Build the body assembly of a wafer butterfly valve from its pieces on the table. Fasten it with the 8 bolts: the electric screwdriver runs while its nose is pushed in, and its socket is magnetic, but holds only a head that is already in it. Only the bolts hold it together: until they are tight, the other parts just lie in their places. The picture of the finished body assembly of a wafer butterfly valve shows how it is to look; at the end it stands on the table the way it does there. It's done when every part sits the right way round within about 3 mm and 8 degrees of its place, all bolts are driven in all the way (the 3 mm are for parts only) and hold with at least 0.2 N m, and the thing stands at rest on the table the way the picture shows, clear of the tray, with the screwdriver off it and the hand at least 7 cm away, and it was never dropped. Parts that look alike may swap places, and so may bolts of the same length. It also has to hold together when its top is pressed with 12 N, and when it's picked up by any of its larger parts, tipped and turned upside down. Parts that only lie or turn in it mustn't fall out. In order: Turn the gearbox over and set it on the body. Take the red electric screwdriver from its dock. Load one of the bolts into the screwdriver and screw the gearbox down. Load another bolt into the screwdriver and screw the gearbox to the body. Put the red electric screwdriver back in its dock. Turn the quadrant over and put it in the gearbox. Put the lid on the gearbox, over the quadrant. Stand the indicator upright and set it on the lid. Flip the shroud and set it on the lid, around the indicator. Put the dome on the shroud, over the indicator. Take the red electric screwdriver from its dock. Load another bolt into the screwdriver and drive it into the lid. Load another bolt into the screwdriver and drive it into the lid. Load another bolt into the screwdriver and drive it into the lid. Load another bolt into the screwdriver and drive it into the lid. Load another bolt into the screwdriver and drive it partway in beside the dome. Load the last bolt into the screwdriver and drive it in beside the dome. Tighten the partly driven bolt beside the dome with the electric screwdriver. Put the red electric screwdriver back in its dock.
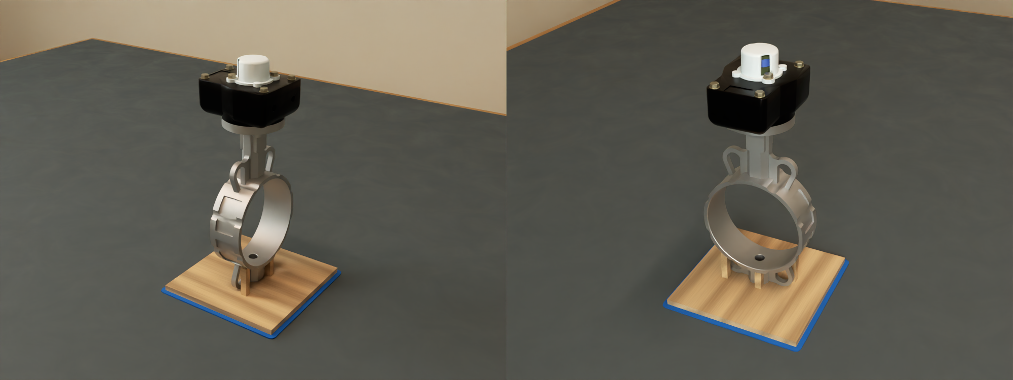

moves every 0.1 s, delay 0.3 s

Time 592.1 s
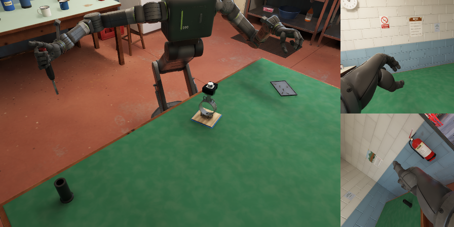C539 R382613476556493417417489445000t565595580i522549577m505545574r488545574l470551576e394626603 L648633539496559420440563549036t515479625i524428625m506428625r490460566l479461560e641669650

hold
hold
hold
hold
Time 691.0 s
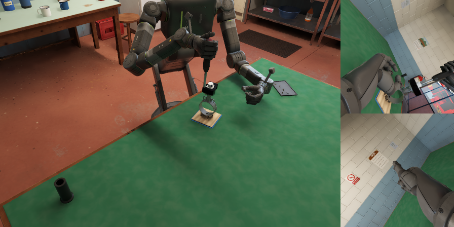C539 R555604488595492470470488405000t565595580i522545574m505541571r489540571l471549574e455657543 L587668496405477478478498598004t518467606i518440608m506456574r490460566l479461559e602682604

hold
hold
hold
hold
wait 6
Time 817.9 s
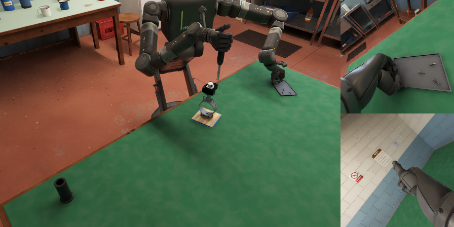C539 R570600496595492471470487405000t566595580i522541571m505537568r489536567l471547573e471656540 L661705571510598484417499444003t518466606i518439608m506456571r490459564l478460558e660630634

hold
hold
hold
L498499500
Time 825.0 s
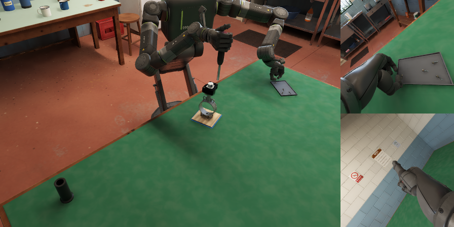C539 R570600496595492471470487405000t566595580i522541571m505537568r489536567l471547573e471656540 L659699573509599491413503451004t518466606i518439608m507456574r490459566l479461560e660628633

L493485508529533514500
L493485509528533515500e500489494
L495485509528533515500
L496484509528534516500
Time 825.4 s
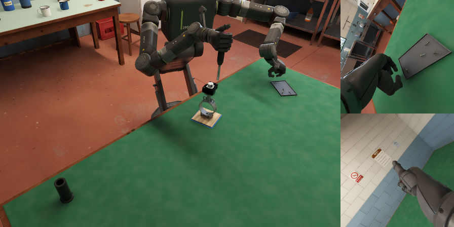C539 R570600496595492471470487405000t566595580i522541571m505537568r489536567l471547573e471656540 L656695577497596526401500489004t518466606i518439608m507456574r490459566l479461560e660625631

L497484509527534517500
L498484508527534518500
L500484507527533518500
L501484507527533519500
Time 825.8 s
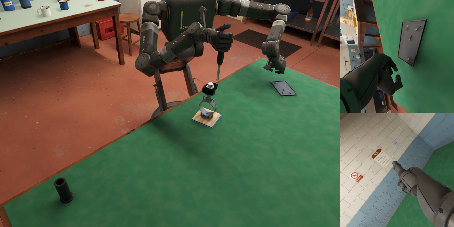C539 R570600496595492471470487405000t566595580i522541571m505537568r489536567l471547573e471656540 L654689581499578563408474530004t518466606i518439608m507456574r490459566l479461560e660621629

L502485506526534520500e499492493
L503486505525534521500
L504488503524534522500
L504489502524534523500e498492492
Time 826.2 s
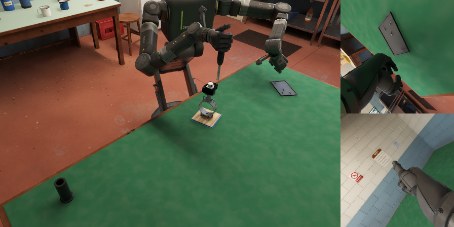C539 R570600496595492471470487405000t566595580i522541571m505537568r489536567l471547573e471656540 L655682585516551584440438550004t518466606i518439608m507456574r490459566l479461560e660619627

L505492500524535523500e498488490
Re499498499 L505493498523535524500
L505496497522535525500
L505498496521534526500
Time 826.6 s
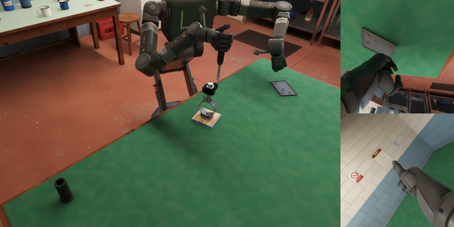C539 R570600496595492471470487405000t566595580i522541571m505537568r489536567l471547573e471656540 L658677586545532584487410541004t518466606i518439608m507456574r490459566l479461560e660616624

L505503495521534526500
L505505493520535527500
L503508493519534527500
L502509493518533527500
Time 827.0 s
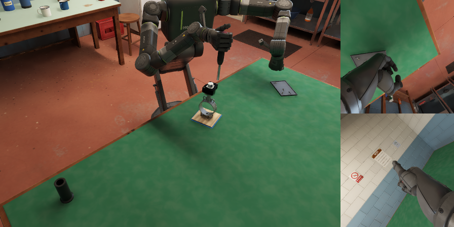C539 R570600496595492471470487405000t566595580i522541571m505537568r489536567l471547573e471656540 L661675584571529564533406507004t518466606i518439608m507456574r490459566l479461560e659613621

L500511493517533528500
L499513492516533528500
L498516492515533528500
L497516492514532528500
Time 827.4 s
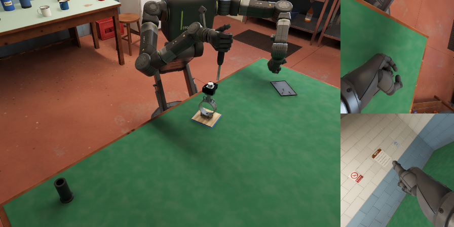C539 R570600496595492471470487405000t566595580i522541571m505537568r489536567l471547573e471656540 L663679581581543540556424467004t518466606i518439608m507456574r490459566l479461560e658615618

L494517492513531529500e497503492
L493517493512531529500
L492517494510529527500
L491515496509526525500
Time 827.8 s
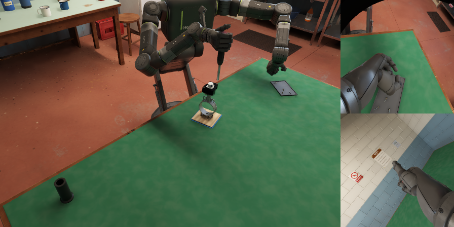C539 R570600496595492471470487405000t566595580i522541571m505537568r489536567l471547573e471656540 L663687576569571513552464423004t518466606i518439608m507456574r490459566l479461560e657617616

L491513497507522522500
L492510498506518518500
L494507498504514513500
L495505499503510510500
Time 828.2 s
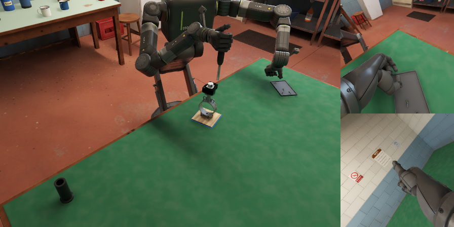C539 R570600496595492471470487405000t566595580i522541571m505537568r489536567l471547573e471656540 L659695573540592503525492404004t518466606i518439608m507456574r490459566l479461560e656619614

L497502499502506506500
L498500500
hold
hold
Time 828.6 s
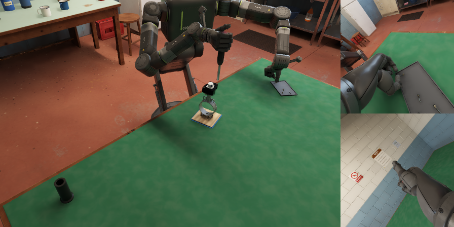C539 R570600496595492471470487405000t566595580i522541571m505537568r489536567l471547573e471656540 L656699572521598503505502400004t518466606i518439608m507456574r490459566l479461560e655621613

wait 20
Lt500501500i500499499
L503502500501499500500
L508507499502498500500
L508510500502498499500
